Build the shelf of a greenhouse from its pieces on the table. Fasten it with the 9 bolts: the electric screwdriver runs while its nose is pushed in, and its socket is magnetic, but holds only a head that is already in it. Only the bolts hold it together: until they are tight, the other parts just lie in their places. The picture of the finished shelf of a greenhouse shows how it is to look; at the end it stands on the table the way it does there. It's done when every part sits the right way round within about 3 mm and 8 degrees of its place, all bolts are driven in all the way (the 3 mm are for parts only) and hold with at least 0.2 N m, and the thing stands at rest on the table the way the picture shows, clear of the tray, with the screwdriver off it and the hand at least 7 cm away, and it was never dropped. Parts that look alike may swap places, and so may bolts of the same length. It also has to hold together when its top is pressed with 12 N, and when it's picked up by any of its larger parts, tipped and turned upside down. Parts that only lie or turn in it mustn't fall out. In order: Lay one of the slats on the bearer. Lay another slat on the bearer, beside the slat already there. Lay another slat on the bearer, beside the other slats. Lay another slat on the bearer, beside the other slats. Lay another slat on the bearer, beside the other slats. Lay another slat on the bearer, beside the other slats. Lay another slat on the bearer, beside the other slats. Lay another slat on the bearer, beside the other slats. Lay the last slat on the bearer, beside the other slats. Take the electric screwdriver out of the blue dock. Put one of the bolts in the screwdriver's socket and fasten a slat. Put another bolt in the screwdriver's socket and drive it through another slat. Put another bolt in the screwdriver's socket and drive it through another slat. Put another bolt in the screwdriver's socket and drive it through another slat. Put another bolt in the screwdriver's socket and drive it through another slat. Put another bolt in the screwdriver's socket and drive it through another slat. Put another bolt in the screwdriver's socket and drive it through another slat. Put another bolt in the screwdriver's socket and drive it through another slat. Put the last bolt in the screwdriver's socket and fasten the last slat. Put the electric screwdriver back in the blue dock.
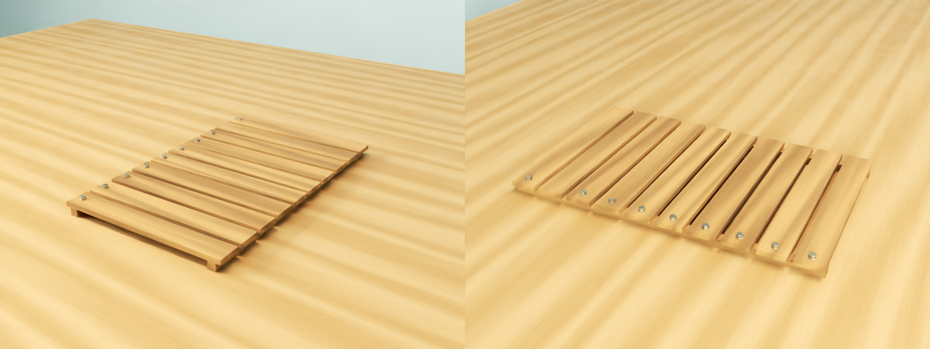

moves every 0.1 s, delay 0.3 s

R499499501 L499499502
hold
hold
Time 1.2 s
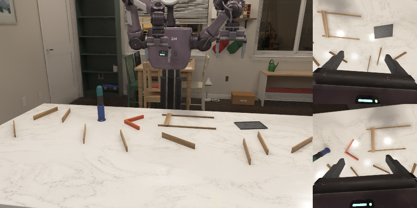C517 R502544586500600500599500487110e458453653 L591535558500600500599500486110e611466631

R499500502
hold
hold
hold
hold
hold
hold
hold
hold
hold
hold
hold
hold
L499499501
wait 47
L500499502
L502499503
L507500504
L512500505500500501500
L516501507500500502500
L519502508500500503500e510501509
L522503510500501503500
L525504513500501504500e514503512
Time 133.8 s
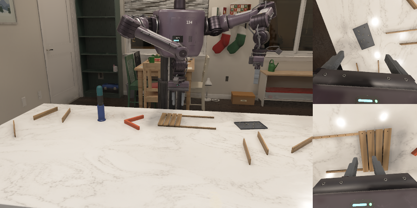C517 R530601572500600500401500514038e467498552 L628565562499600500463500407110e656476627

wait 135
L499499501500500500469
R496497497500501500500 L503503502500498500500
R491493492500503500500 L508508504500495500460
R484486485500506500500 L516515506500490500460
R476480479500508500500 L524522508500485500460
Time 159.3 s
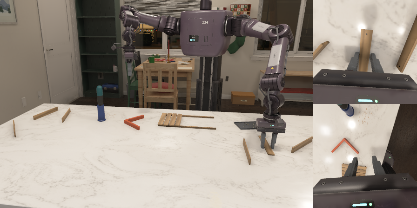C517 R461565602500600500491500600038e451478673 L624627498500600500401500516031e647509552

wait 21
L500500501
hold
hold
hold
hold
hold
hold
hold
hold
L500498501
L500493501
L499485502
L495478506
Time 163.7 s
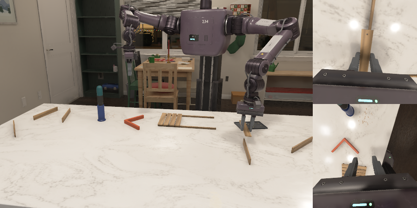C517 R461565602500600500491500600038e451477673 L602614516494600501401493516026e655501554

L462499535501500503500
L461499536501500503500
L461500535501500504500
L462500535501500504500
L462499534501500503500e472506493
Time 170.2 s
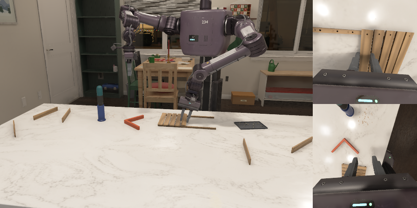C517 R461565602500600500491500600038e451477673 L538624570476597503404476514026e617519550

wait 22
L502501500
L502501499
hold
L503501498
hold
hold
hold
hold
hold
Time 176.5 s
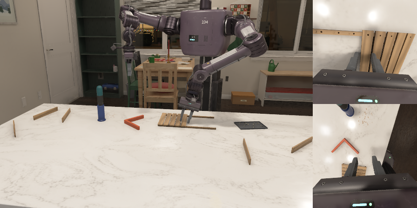C517 R461565602500600500491500600038e451477673 L539625570477597504404476514030e618519550

L499465501499500495500
L498460502498500488500e470476498
L497462504497500485500
L496470504497500486500
L498481503499500490505
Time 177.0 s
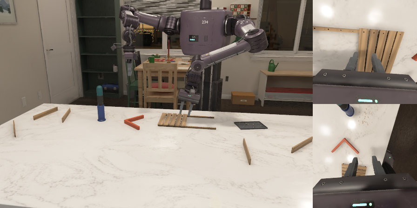C517 R461565602500600500491500600038e451477673 L538612570482598503403482514036e617514548

L500490501
L502497501500500499500
hold
L502500500500500500497
L501500500
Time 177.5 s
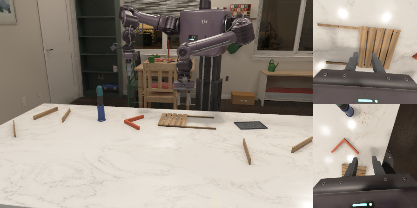C517 R460565602500600500491500600038e451477673 L537600571499600500401499515041e602506549

hold
L501499501500500500507
hold
hold
hold
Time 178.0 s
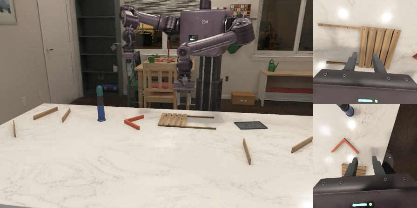C517 R461565602500600500491500600038e451477673 L537601571500600500401500515039e602506549

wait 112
L501500500500500500497
L506500497
L513501494500498500505
L522502486500496501500
L532503479500494500506
L539504474500492500500
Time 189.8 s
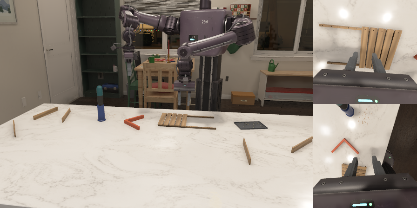C517 R460565602500600500491500600038e451477673 L538601570500600500401500514038e603506549

L542504473500492500500e541496496
L542504472500492500500
L540504472500491500495
L541504472500491500500
L544505473499492500500
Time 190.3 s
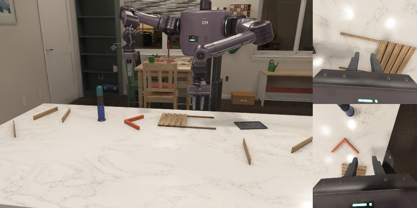C517 R461565602500600500491500600038e451478673 L557603558500600500400500501030e622505546

L543504472499492500500e535495509
L542504471500492500496
L541504470500492500500
L541505471500491500500
L541503471500491500500
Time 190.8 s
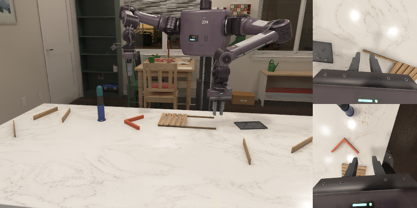C517 R461565602500600500491500600038e451477673 L580605543499600500401499485021e644503550

L542503473500492500500
L543503474499492500500
L543503473499491500503
L542503473500491500500
L542503473500492500500
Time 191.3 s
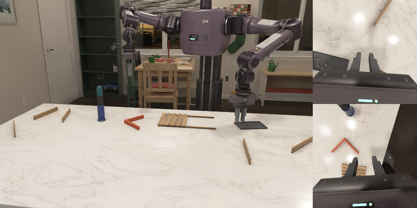C517 R461565602500600500491500600038e451477673 L604608527499600500405499469021e660502557

L542503473500492499495
L542504472500492499500
L542504472499492500500e498499498
L541503473499491500500
L539502474499491500500
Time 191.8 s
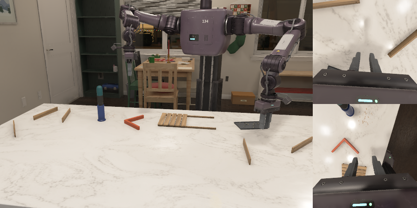C517 R461565602500600500491500600038e451477673 L627610512500600500411500454024e667502562

L537503475500493500500
L529502479500494500500
L519501486499496499500
L510500493499498499500
L504499499
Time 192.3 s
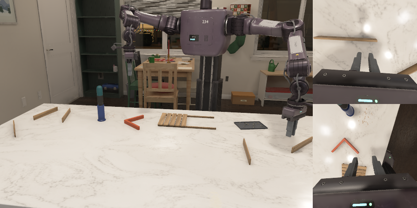C517 R461565602500600500491500600038e451477673 L648612499499600500418499443019e664503561

hold
hold
hold
hold
hold
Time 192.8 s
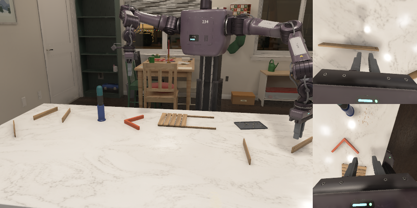C517 R461565602500600500491500600038e451477673 L653613495500600499421500439019e662504559

hold
B500501500
B496509500
B490522500
B484533500
B483536500
B486531500
B492518500
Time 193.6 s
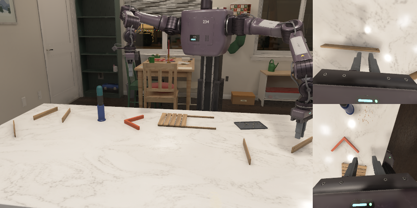C517 R462566601500600500491500600038e456477672 L655613494501600499421500439019e667504559

hold
L491495502500500499500
hold
hold
hold
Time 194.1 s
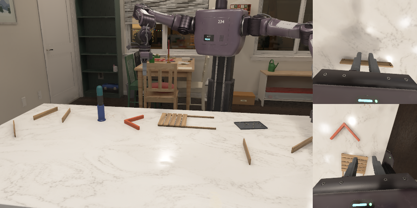C517 R482564599499600500491500600038e470477671 L674614493499600500421499439019e681504557

hold
hold
hold
hold
hold
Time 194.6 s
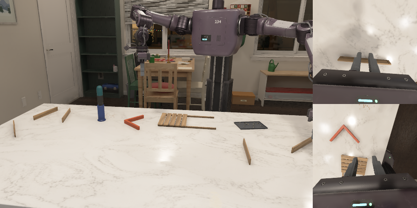C517 R480565600500600500491500600038e469477671 L672613493500600500421500439019e680504557

L501499502
hold
hold
hold
hold
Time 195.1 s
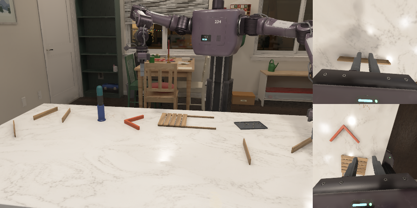C517 R479565600500600500491500600038e469477671 L672613493500600500421500439019e680504557

hold
hold
hold
hold
hold
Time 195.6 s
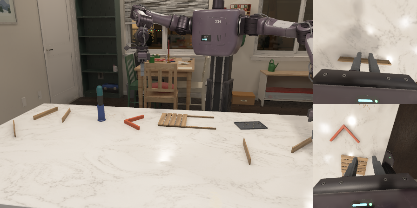C517 R479565600500600500491500600038e469477671 L672613493500600500421500439019e680504557

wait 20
L499499501500501500500
L497499502500508500500
L495500504500517500500
L492501505500528500500
L490502505500537500500
L488502505499540500500
L487502505500541500500
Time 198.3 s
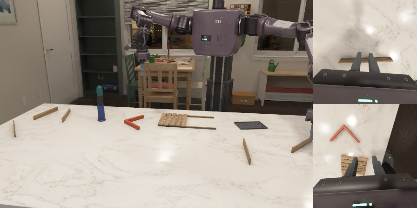C517 R479565600500600500491500600038e469477671 L670614494500600500411500455019e680504557

L488502505500541500500
L488503505500541500500
L488503506500541500500
L488502506500541500500e496503498
L491501504500534500500
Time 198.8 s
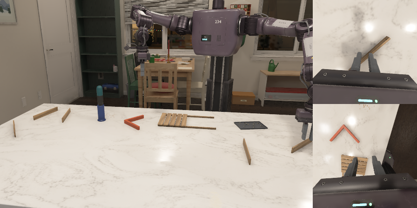C517 R479565600500600500491500600038e469477671 L664615495500600500404500529019e679503556

L494502504500524500500
L496506501500513501500
L499512501
L500513501
L501510500
